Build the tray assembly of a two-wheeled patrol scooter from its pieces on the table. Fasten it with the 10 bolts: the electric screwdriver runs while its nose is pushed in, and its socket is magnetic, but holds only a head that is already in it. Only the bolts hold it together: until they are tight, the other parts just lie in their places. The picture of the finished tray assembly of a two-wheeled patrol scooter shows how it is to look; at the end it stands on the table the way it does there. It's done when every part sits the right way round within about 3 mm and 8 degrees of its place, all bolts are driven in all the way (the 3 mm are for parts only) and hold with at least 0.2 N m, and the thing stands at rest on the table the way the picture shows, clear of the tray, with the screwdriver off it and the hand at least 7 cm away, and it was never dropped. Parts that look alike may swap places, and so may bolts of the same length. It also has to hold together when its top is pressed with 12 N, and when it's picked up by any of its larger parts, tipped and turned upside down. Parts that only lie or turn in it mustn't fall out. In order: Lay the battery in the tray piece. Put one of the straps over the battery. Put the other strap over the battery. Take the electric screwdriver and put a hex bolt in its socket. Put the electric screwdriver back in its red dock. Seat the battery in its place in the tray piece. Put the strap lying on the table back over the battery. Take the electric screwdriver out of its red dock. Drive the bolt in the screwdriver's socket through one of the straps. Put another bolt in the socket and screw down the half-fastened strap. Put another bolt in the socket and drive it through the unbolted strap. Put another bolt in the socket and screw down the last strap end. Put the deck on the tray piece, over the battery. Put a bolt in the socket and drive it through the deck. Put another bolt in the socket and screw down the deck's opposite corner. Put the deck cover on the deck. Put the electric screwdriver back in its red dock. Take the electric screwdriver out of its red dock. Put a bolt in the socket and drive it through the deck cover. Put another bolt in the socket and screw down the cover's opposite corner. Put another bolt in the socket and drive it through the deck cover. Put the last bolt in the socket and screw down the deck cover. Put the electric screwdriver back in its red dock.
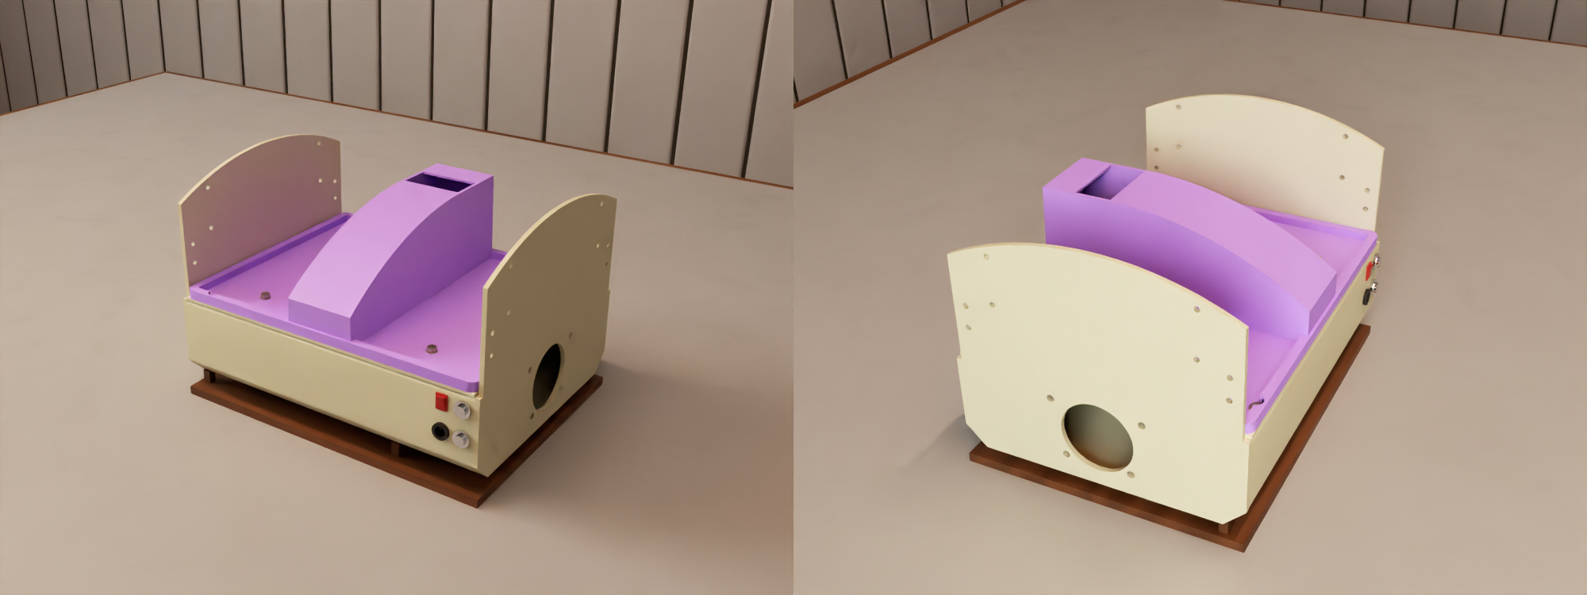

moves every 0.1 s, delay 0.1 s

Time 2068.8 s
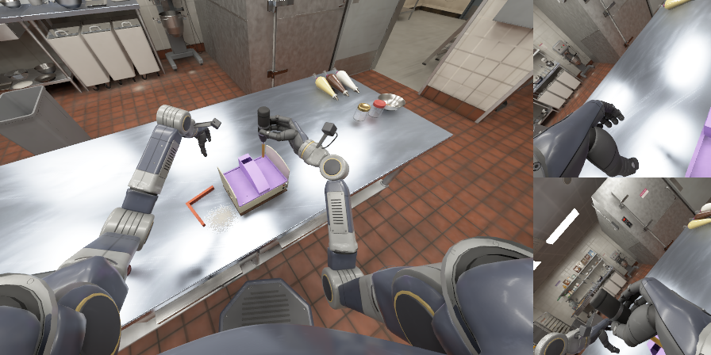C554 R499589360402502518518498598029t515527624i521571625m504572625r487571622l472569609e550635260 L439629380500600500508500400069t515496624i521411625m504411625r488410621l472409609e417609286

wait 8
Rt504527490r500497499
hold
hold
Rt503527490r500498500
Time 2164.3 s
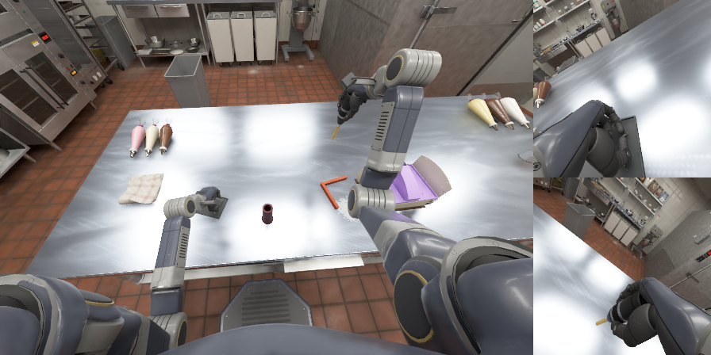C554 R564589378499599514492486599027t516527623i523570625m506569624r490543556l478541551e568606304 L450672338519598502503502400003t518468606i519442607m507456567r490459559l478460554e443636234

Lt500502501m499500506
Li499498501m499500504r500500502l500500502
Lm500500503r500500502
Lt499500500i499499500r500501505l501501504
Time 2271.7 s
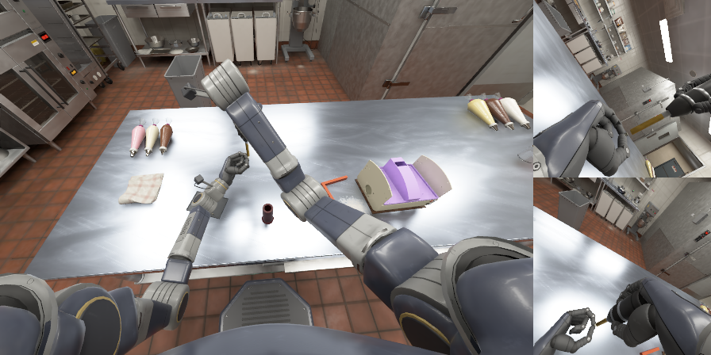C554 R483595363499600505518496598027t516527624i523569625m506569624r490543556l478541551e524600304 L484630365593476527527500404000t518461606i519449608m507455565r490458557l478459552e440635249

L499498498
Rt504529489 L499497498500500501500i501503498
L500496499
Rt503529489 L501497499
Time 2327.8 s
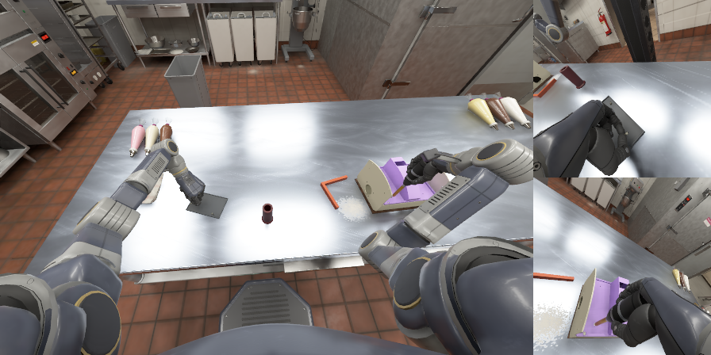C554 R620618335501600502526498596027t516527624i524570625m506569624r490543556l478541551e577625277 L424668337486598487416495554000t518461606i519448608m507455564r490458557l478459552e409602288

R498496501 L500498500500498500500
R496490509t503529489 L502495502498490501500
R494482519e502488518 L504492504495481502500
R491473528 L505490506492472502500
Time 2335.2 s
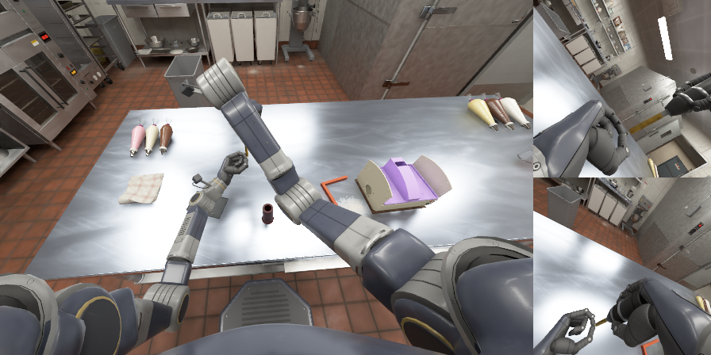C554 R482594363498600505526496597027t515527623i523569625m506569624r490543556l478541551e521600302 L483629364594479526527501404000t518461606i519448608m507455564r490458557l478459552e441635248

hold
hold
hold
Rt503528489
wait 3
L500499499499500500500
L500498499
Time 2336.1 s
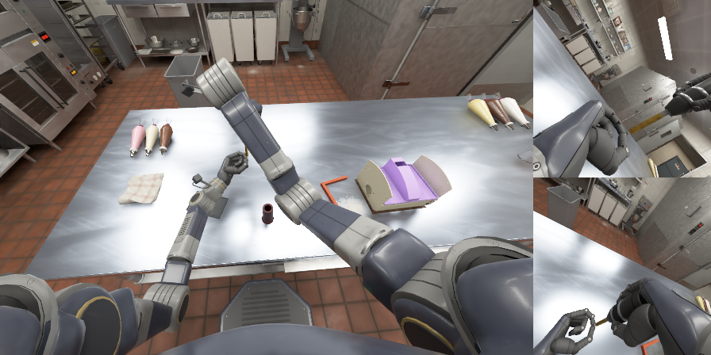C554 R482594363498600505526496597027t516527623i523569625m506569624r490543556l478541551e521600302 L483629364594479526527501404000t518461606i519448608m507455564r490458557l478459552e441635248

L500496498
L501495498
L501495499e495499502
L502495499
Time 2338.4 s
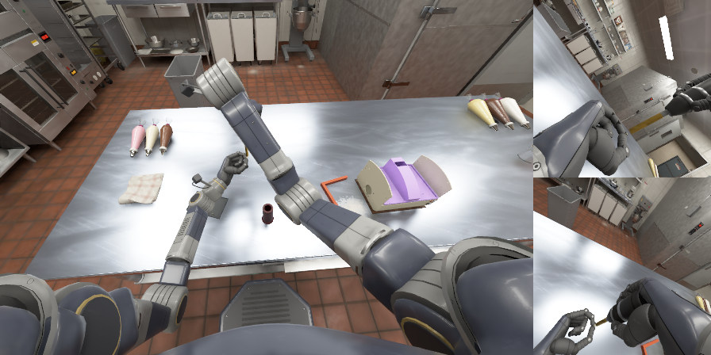C554 R482594363498600505526496597027t516527623i523570625m506569624r490543556l478541551e521600302 L483629364594479527527500404000t517461606i520448608m507455564r490458557l478459552e440635248

Li500503498
hold
hold
hold
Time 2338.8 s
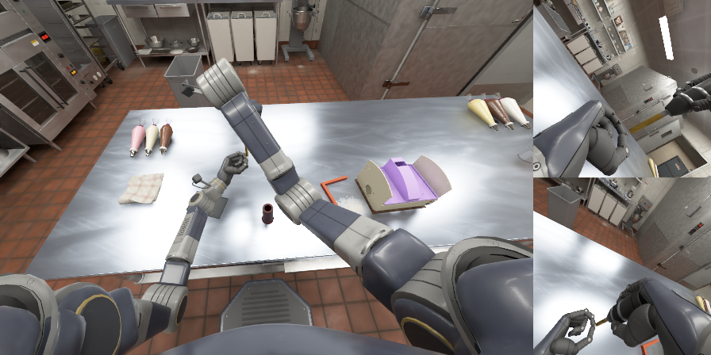C554 R482594363498600505526496597027t516527623i523570625m506569624r490543556l478541551e521600302 L483629364594479527527500404000t517461606i519448608m507455564r490458557l478459552e440635248

hold
L500499499
L499498500
L499497500500500499500
hold
L501498499
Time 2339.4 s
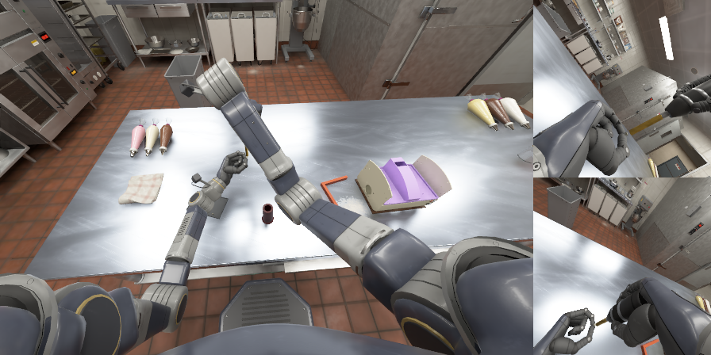C554 R482594363498600505526496597027t516527623i523570625m506569624r490543556l478541551e521600302 L483629364594478527527500404000t517461606i519448608m507455564r490458557l478459552e440635248

hold
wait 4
Lt501496497
Lt502493496i501505497m500500501
Lt502489493i502510494
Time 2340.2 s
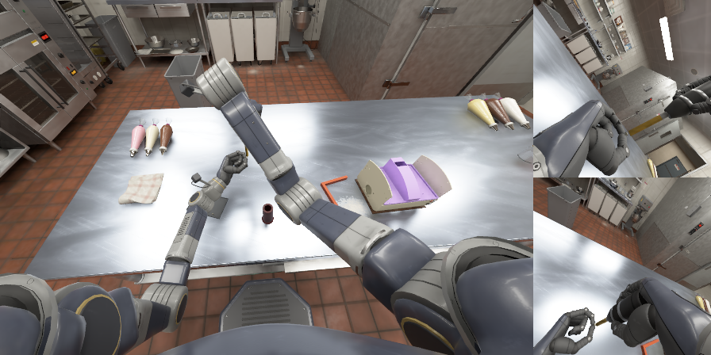C554 R482594363498600505526496597027t516527623i523570625m506569624r490543556l478541551e521600302 L483628364594478527527500404000t518461606i519448608m507455564r490458557l478459552e440635248

Lt502486491i502512492m499500500r500499500
Lm500500499r500499499
Lt502485491i502512492m500500498l500499499
hold
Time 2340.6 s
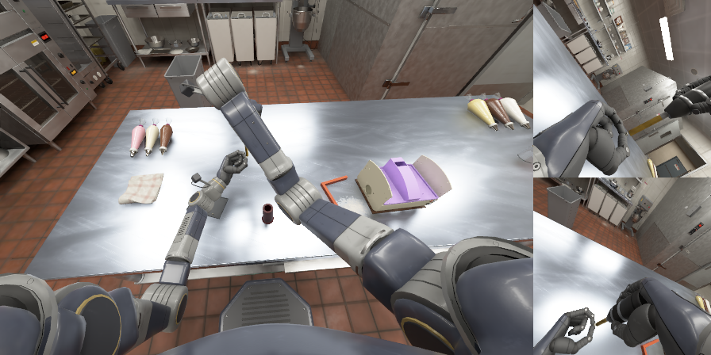C554 R482594363498600505526496597027t516527623i523570625m506569624r490543556l478541551e521600302 L483628364594478527527500404000t518460606i520448608m507455564r490457557l478459552e440635248

hold
hold
Lr499499499
hold
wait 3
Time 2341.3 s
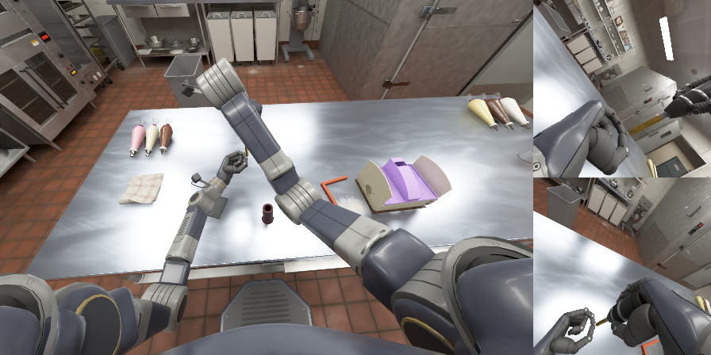C554 R482594363498600505526496597027t516527623i523570625m506569624r490543556l478541551e521600302 L483628364594478527527500404000t518460607i519448608m507455563r490457556l478458551e440635248

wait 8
L501499498
L501498498501500501500
L501497498
L501495499
L502495499
Rt502528490 L501495499
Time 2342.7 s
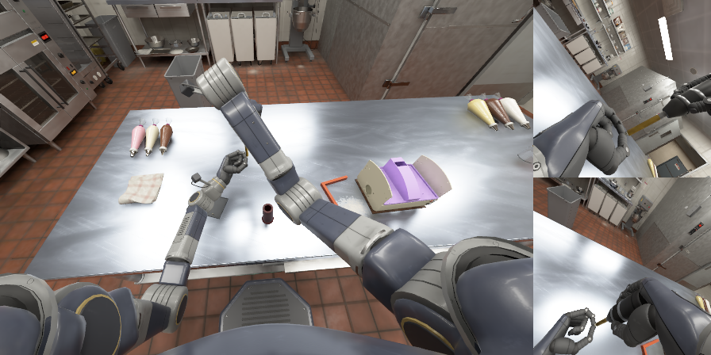C554 R482594363498600505526496597027t516527623i523570625m506569624r490543556l478541551e521600302 L483627364594479527527501404000t518460607i519448608m507455563r490457556l478458551e440635248

L501494499
L501493499
L500492499
L500492499
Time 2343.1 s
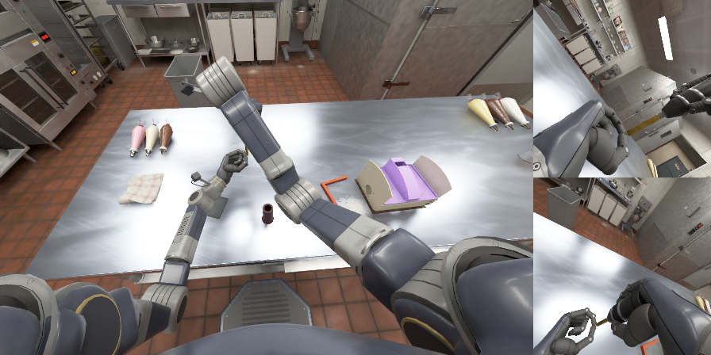C554 R482593363498600505526495597027t516527624i523569625m506569624r490543556l478541551e520599302 L483626364594479526527501404000t517460607i519448608m507455563r490457556l478458551e440635248

L501492499
R501503498 L501492499t503486490
L501492499
L501492499
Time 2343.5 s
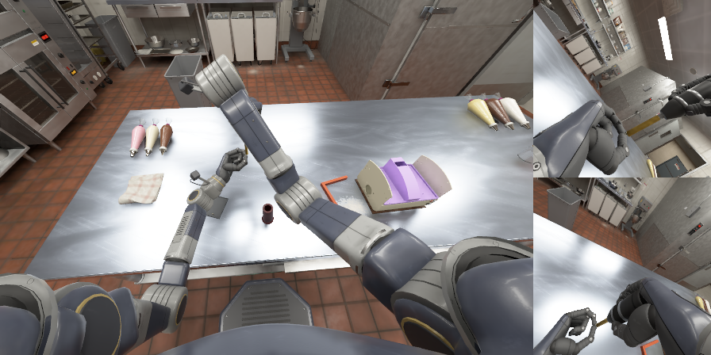C554 R482593363497600505526496597027t515527623i523569625m506569624r490543556l478541551e520599302 L483624364594478526527501404000t517460606i519448608m507455563r490457556l478458551e440635248

L500494499
Lt503486491
L501497499
Rt504528490 L501500499i503513491
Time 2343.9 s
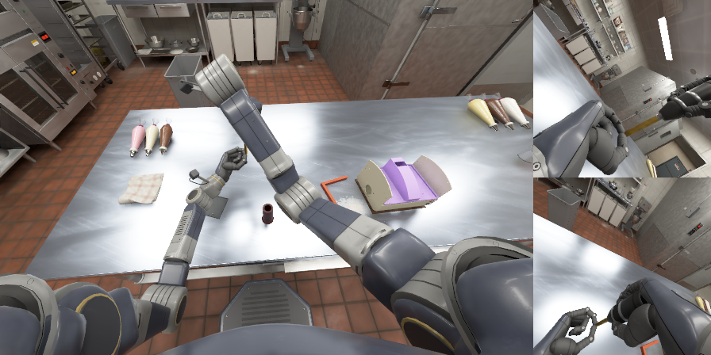C554 R482592363497600506526495597027t515527623i523569625m506569624r490543556l478541551e520599302 L483623364594478526527500404000t517459606i519448609m507455563r490457556l478458551e440635248

L501502499
L502504499
L502503499
L501501499
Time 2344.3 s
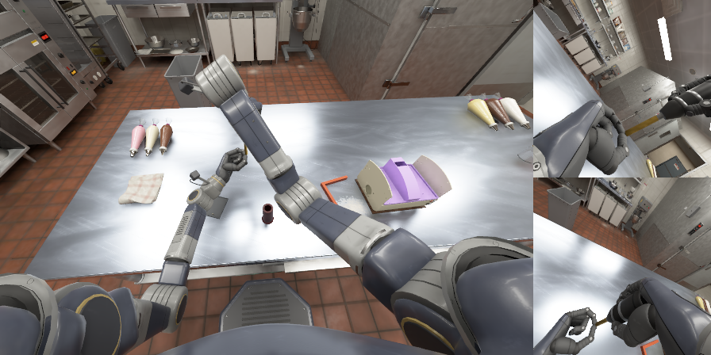C554 R482593363497600505526496597027t515527624i523569625m506569624r490543556l478541551e520599302 L483625364594478526527501404000t517460606i519448608m507455563r490457556l478458551e440635248

hold
hold
hold
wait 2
L501500499t503489493i502510494
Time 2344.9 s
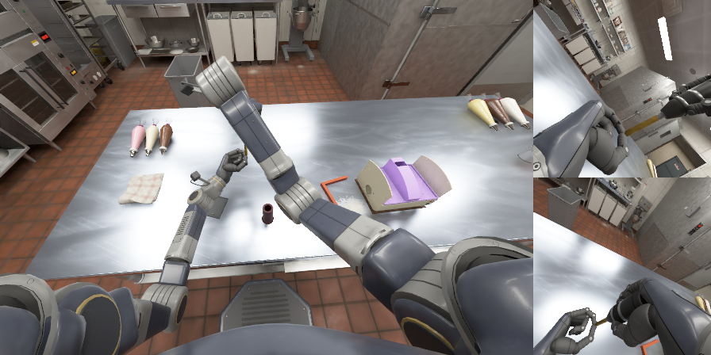C554 R482594363498600505526496597027t516527624i523569625m506569624r490543556l478541551e520599302 L483626364594478526527501404000t517460606i519448608m507455563r490457556l478458551e440635248

L501502499t503491494i502508495
Lt502493495i501506496
Lt502494496i501505497
Lt502495497i501504498
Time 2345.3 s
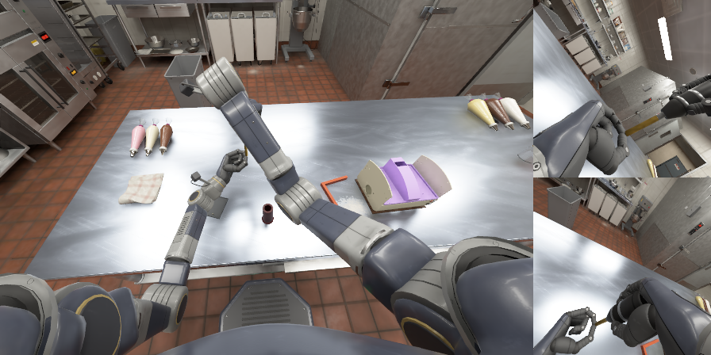C554 R482594363498600505526496597027t516527624i523569625m506569624r490543556l478541551e521600302 L483626364594478526527501404000t517460606i519448608m507455563r490457556l478458551e440635248

Lt502496497
L501501499i501503498m500500501r500501501
L501503499t501496498m500500502l501501501
L501505499t501497498i500502499r500501502l501501502
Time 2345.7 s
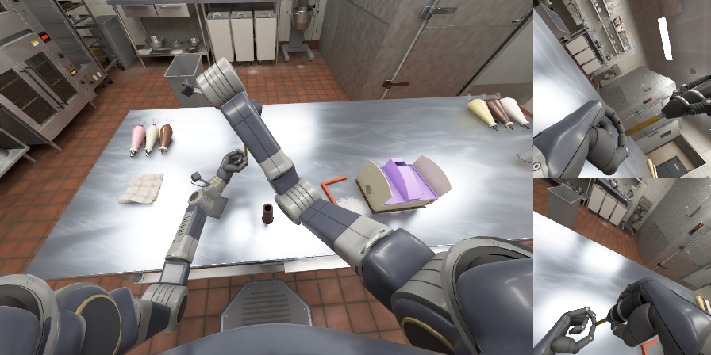C554 R482595363498600505526496597027t516527624i523569625m506569624r490543556l478541551e521600302 L483627364594478526527501404000t518460606i520448608m507455564r490457557l478458551e440635248

L501507499m500501502
L500507499m500501502r500500502
L500505500l500501501
L501503500t499498499r500501501
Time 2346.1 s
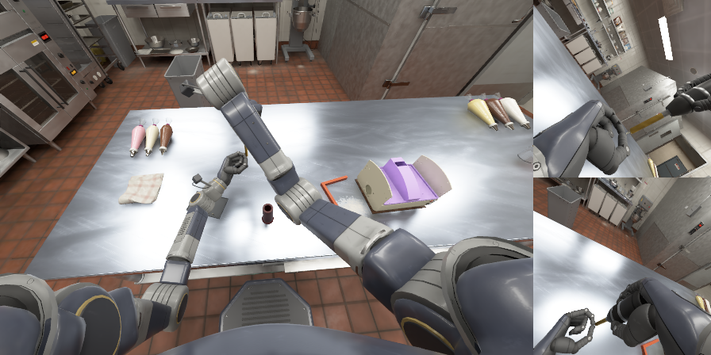C554 R482594363498600505526496597027t516527624i523569625m506569624r490543556l478541551e521600302 L483630365594479526527501404000t519460606i519448608m507456566r490458559l479459553e440635249

L501502499i500502499m500500501
Lr500500501l501500501
Lm500500501r500500501
hold
hold
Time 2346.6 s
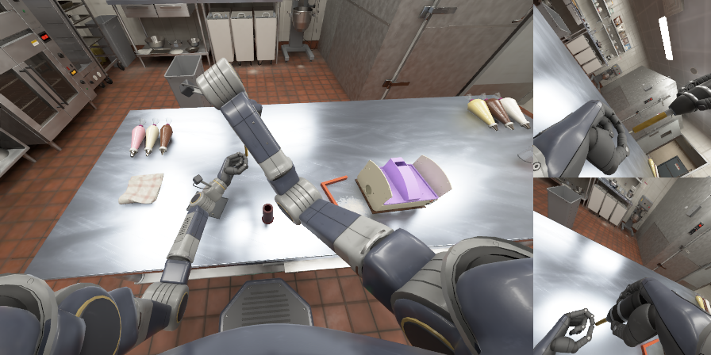C554 R482594363498600505526496597027t516527624i523569625m506569624r490543556l478541551e521600302 L483631365594479526527501404000t518460606i519448608m507457568r490459560l479460555e440635249

Lm500500501
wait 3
Rt502529490
hold
hold
Rt502529489i499485495
hold
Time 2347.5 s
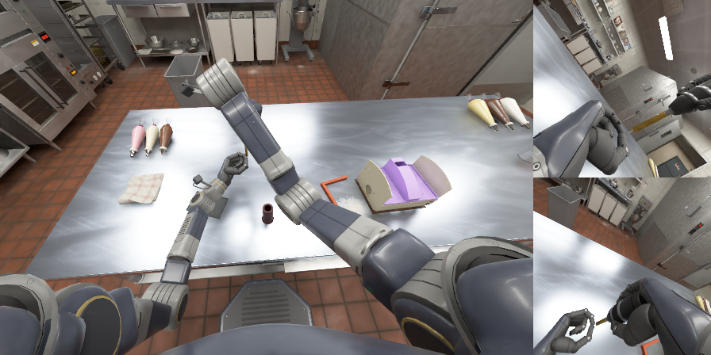C554 R482594363498600505526496597027t516527624i523569625m506569624r490543556l478541551e521600302 L483631365594479526527501404000t518460606i519448608m507457568r490459560l479460555e440635249

hold
Ri498486496
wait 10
Rm499486495
hold
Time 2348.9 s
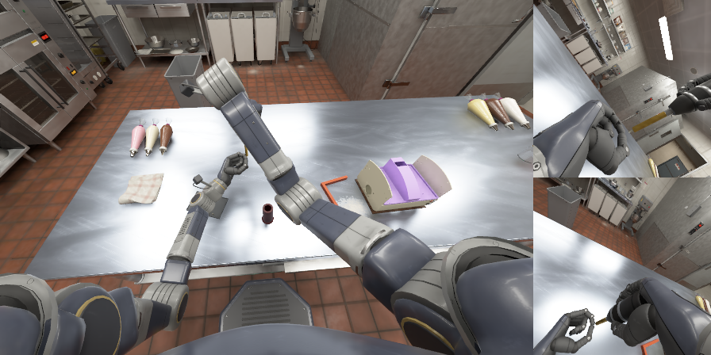C554 R482594363498600505526496597027t516527624i524569625m506569624r490543556l478541551e521600302 L483631365594479526527501404000t518460606i519448608m507457568r490459560l479460555e440635249

hold
hold
hold
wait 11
R504498500500501500500 L498498498499500502500
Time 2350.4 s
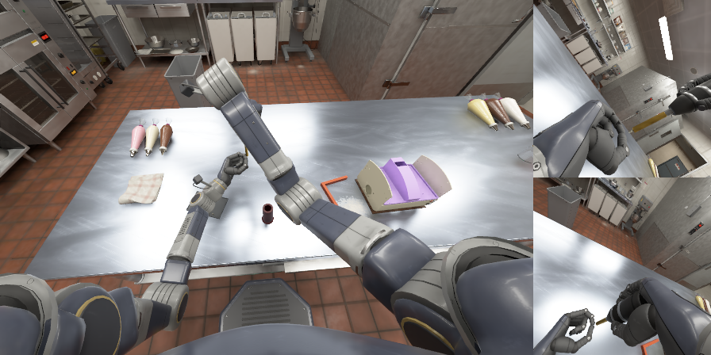C554 R482594363498600505526496597027t516527624i524569625m505569624r490543556l478541551e521600302 L483631365594479526527501404000t518460606i519448608m507457568r490459560l479460555e440635249

R514498503500502500500 L491497494497498508500
R525499506500502500500e515503506 L484497490496495515500
R532498508500502500500 L481496488494493519500t500501500i500500499m500500502r500500502l500500502
R534497510500503500500 L480495488493493520500t500503501i500496500m500499504r500500503l500501504
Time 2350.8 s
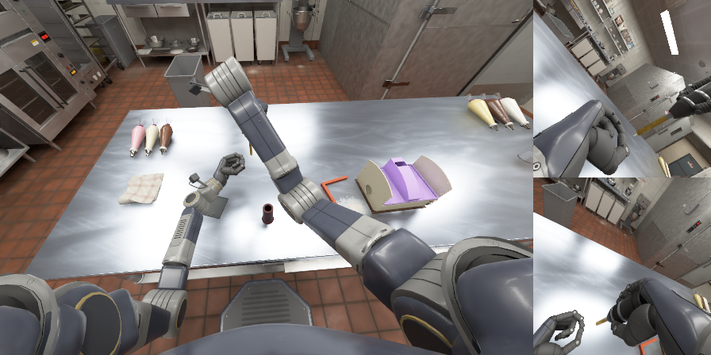C554 R490595365498600505528496596027t516527624i524569625m505569624r490543556l478541551e526601303 L478630362595495532532500405000t518460606i519448608m507457568r490459560l479460555e442636242

R534497511500503500500 L479495488492493521500t500507501i499492500r500499503l500501504
R534498510500503500500 L478496488491493522500m499499503r500500502
R536498510500504500500 L477497488490492522500i499495500r500500502
R540498510500504500500 L479497490491493519500t500501500m500500502l500500501
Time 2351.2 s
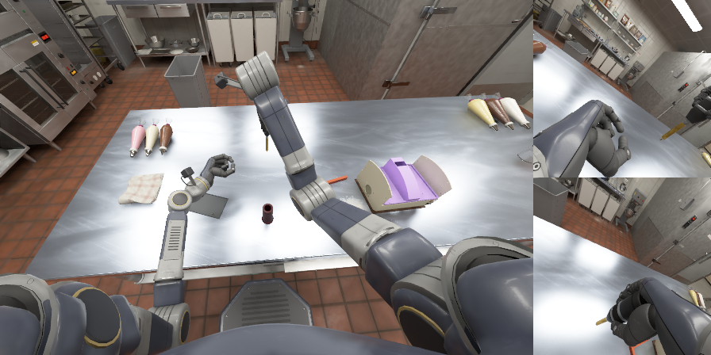C554 R505594370498600504533496594027t516527624i524569625m505569624r490543556l478541551e533602305 L468630357586530541542500409002t518466607i518441608m506456572r490458564l479461559e445636237

R544498510500504499500m501487495 L483497492492494516500r500501501
R546498508500504499500 L490499495495496510500m500501501r500501501
R547497505500504500500
R548497502500505500500
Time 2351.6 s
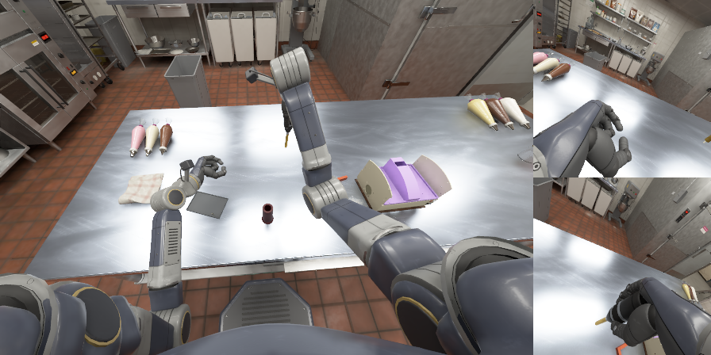C554 R524594375499600504539496592027t516527624i524569625m507569624r490543556l478541551e542604307 L461630355576549543550500413003t518466607i518440608m506456574r490459566l479461560e444636237

R547497499500505500500
R548498498500504500500 L500499499
R548499498500504499500
R548500498500504499500
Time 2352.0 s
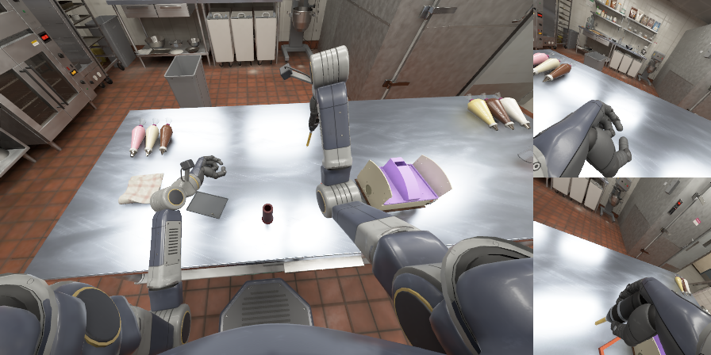C554 R546593375499600504545497589027t516527624i524569625m507569624r490543556l478541551e551606306 L461630355576549543549500413003t518466607i518440608m506456574r490459566l479461560e444636237

R548499497500504500500
R549498493500505500500
R549498490500505500500
R547497488500504500500e523502495
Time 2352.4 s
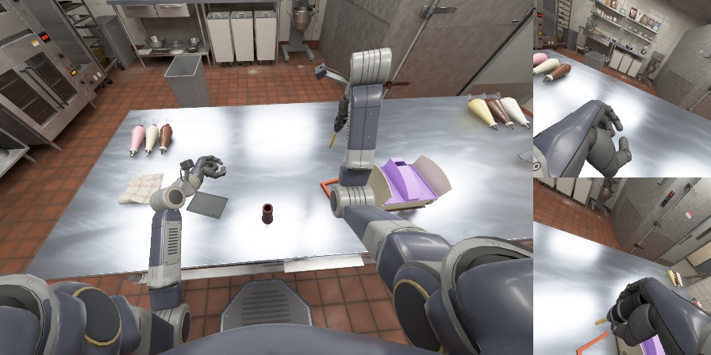C554 R568594374500600504551497586027t516527624i524569625m507569624r490543556l478541551e559607305 L461630355576549543549500413003t518466607i518440608m506456574r490459566l479461560e444636237

R545496487500504499500
R545496485500504499500
R546496484500504500500
R545497484500504500500
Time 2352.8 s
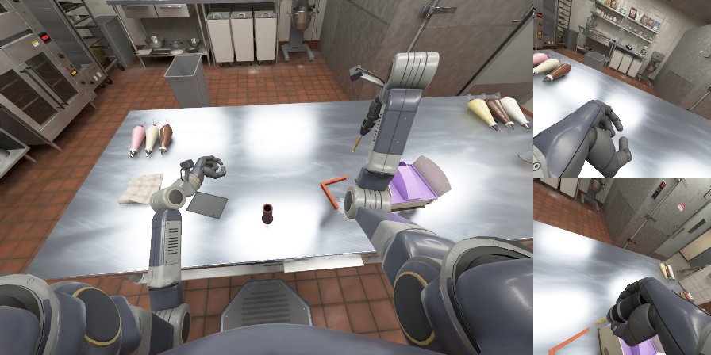C554 R589593368500600504556497583027t516527624i524569625m507569624r490543556l478541551e569607303 L461630355576549543549500413003t518466607i518440608m506456574r490459566l479461560e444636237

R544498484500504499500
R544498485500504499500
R545497486500504500500
R546497485500504500500
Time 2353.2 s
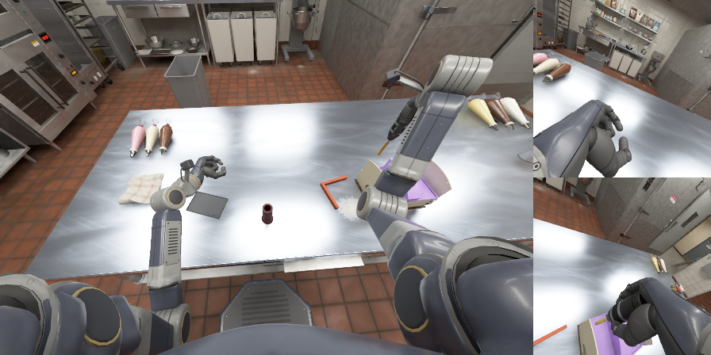C554 R609593362500600503561497579027t516527624i524569625m507569624r490543556l478541551e577606301 L461630355576549543549500413003t518466607i518440608m506456574r490459566l479461560e444636237

R546497484500504499500
R544498484500504499500
R543499485500504500500
R543499485500504500500t503529489
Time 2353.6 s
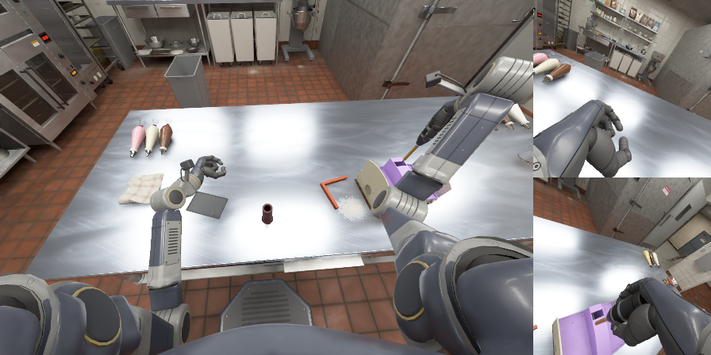C554 R630593356501600503566497575027t516527624i524569625m507569624r490543556l478541551e586603298 L461630355576549543549500413003t518466607i518440608m506456574r490459566l479461560e444636237

R542500484500504499500
R536506482500503499500
R529514480501503499500
R519520481
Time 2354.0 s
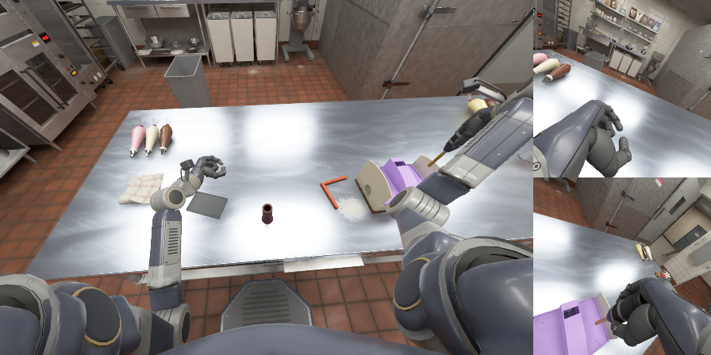C554 R648596349501600502570498572027t516527624i524569625m507569624r490543556l478541551e592603294 L461630355576549543549500413003t518466607i518440608m506456574r490459566l479461560e444636237

R509524484500501500500
R503527486
R500527486
R499522488
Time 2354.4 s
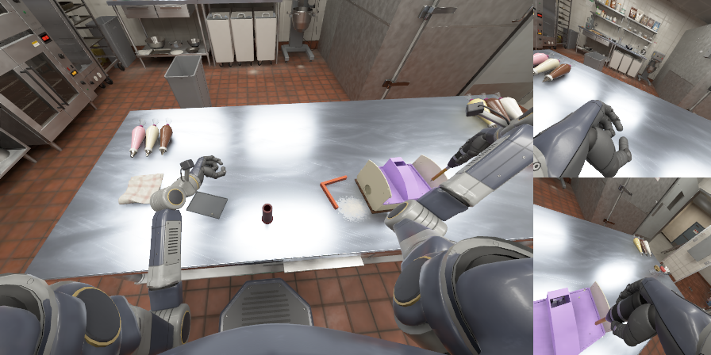C554 R652608342501600502571498570027t516527624i524569625m507569624r490543556l478541551e589611288 L461630355576549543549500413003t518466607i518440608m506456574r490459566l479461560e444636237

R499515491
R499507495
hold
R499498499
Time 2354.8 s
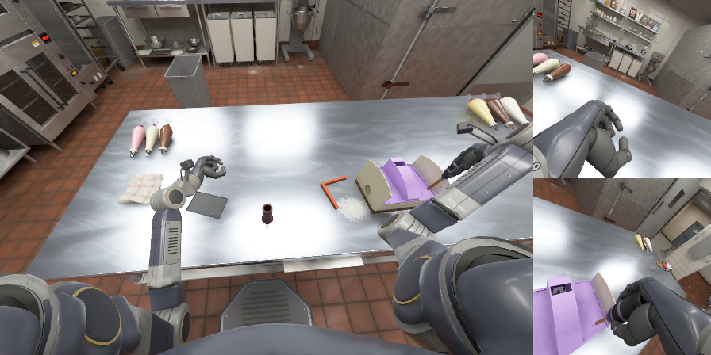C554 R652615340501600503571497570027t516527624i524569625m507569624r490543556l478541551e587614286 L461630355576549543549500413003t518466607i518440608m506456574r490459566l479461560e444636238

Rt504530488
hold
hold
Ri497485496
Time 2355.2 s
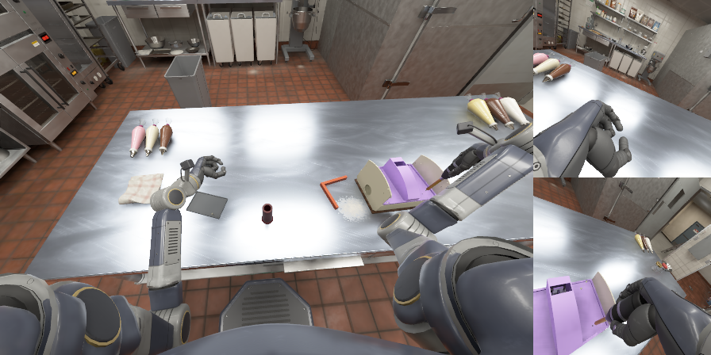C554 R652615340501600502571498570027t517527624i524569625m507569624r490543556l478541551e587614286 L461630355576549543549500413003t518466607i518440608m506456574r490459566l479461560e444636238

Rt502529489
hold
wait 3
Rt501529489
hold
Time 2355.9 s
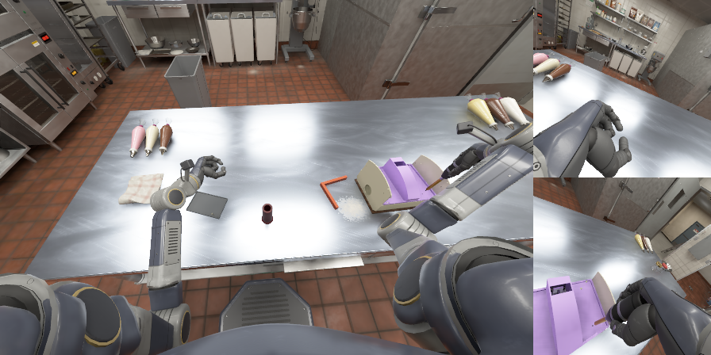C554 R652615340501600502571498570027t517527624i523570625m507569624r490543556l478541551e587614286 L461630355576549543549500413003t518466607i518440608m506456574r490459566l479461560e444636238

hold
hold
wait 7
Rt501529489
hold
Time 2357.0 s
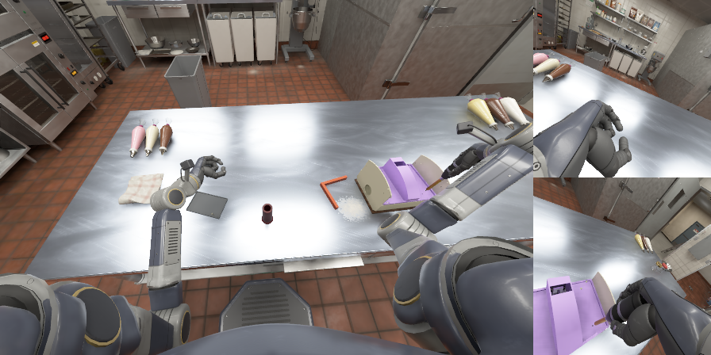C554 R652615340501600502571498570027t517527624i523570625m507569624r490543556l478541551e587614286 L461630355576549543549500413003t518466607i518440608m506456574r490459566l479461560e444636238

hold
hold
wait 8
Ri499485496
hold
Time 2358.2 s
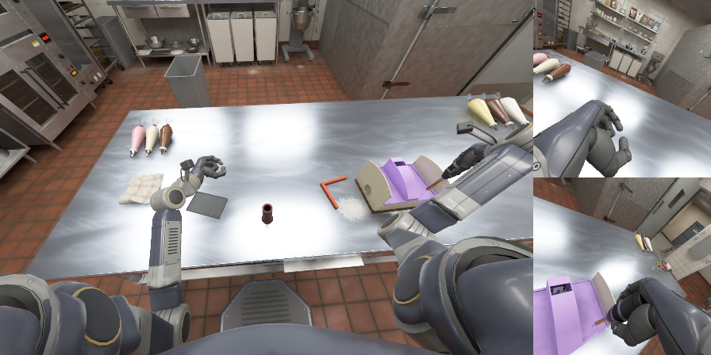C554 R652615340501600502571498570027t516528624i523570625m507569624r490543556l478541551e587614286 L461630355576549543549500413003t518466607i518440608m506456574r490459566l479461560e444636238

hold
hold
R499499498
R499503497
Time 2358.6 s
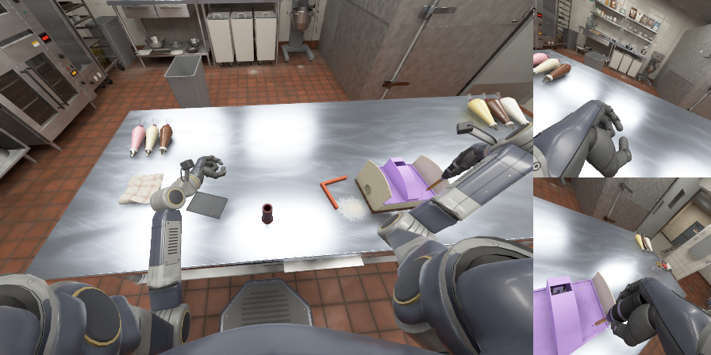C554 R652615340501600502571498570027t516528624i524569625m507569624r490543556l478541551e587614286 L461630355576549543549500413003t518466607i518440608m506456574r490459566l479461560e444636238

R500507497
R500508498
R500506498t503528489
R499504498
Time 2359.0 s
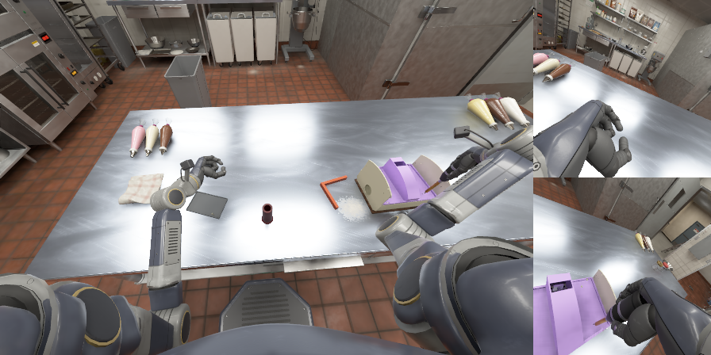C554 R653618339501600502571498570027t516528624i524569625m507569624r490543556l478541551e586616284 L461630355576549543549500413003t518466607i518440608m506456574r490459566l479461560e444636238

R499502499
R499500499
R499501499
hold
